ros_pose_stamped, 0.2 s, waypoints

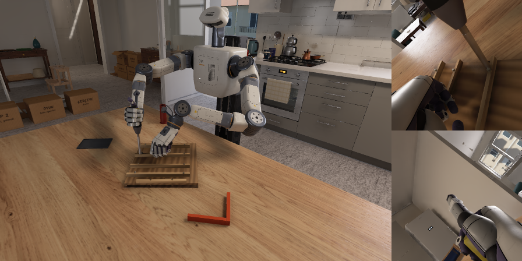R 670 172 238, -15 97 18, 95 9 29, 0, tips 67 94 80, 21 38 79, 5 37 78, -11 37 77, -29 45 75. L 630 210 41, 0 0 -100, -100 0 0, 3, tips 17 -34 106, 18 -60 108, 6 -43 75, -10 -40 66, -21 -39 59. Base. Camera 1118 904 564, -64 -64 -43, -71 70 1
right_pose: {position: {x: 0.6701, y: 0.1725, z: 0.2380}, orientation: {x: -0.339, y: -0.541, z: -0.583, w: 0.503}}
right_gripper: {position: 0.0000}
right_thumb: {thumb_x: 0.0666, thumb_y: 0.0941, thumb_z: 0.0800}
right_index: {index_x: 0.0209, index_y: 0.0378, index_z: 0.0790}
right_middle: {middle_x: 0.0047, middle_y: 0.0373, middle_z: 0.0782}
right_ring: {ring_x: -0.0109, ring_y: 0.0365, ring_z: 0.0769}
right_little: {little_x: -0.0287, little_y: 0.0449, little_z: 0.0750}
left_pose: {position: {x: 0.6299, y: 0.2104, z: 0.0406}, orientation: {x: -0.707, y: 0.707, z: 0.001, w: 0.001}}
left_gripper: {position: 0.0030}
left_thumb: {thumb_x: 0.0172, thumb_y: -0.0339, thumb_z: 0.1064}
left_index: {index_x: 0.0183, index_y: -0.0603, index_z: 0.1076}
left_middle: {middle_x: 0.0062, middle_y: -0.0435, middle_z: 0.0746}
left_ring: {ring_x: -0.0101, ring_y: -0.0405, ring_z: 0.0659}
left_little: {little_x: -0.0209, little_y: -0.0393, little_z: 0.0591}
base: {forward: 0.0000, left: 0.0000, turn_left: 0.000}

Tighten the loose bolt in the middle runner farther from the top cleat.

right_pose: {position: {x: 0.6692, y: 0.1728, z: 0.2390}, orientation: {x: -0.342, y: -0.539, z: -0.581, w: 0.505}}
right_thumb: {thumb_x: 0.0652, thumb_y: 0.0947, thumb_z: 0.0808}
right_index: {index_x: 0.0215, index_y: 0.0371, index_z: 0.0743}
right_middle: {middle_x: 0.0049, middle_y: 0.0384, middle_z: 0.0719}
right_ring: {ring_x: -0.0110, ring_y: 0.0375, ring_z: 0.0700}
right_little: {little_x: -0.0287, little_y: 0.0440, little_z: 0.0730}
left_pose: {position: {x: 0.6296, y: 0.2106, z: 0.0405}, orientation: {x: -0.707, y: 0.707, z: 0.001, w: 0.001}}
left_gripper: {position: 0.0029}
left_thumb: {thumb_x: 0.0172, thumb_y: -0.0342, thumb_z: 0.1059}
left_index: {index_x: 0.0183, index_y: -0.0596, index_z: 0.1071}
left_middle: {middle_x: 0.0061, middle_y: -0.0438, middle_z: 0.0743}
left_little: {little_x: -0.0216, little_y: -0.0393, little_z: 0.0587}
base: {forward: 0.0000, left: -0.0002, turn_left: 0.000}
